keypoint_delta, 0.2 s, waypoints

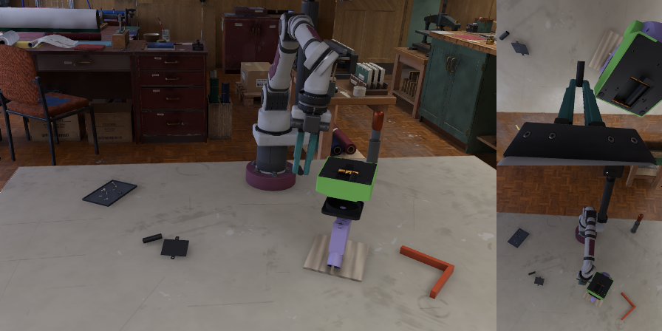R 133 419 947, -9 100 -2, 100 9 -3, 13. Camera 674, 1 40 92, 100 -3 0

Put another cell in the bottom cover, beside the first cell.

R530468498510501489498498482
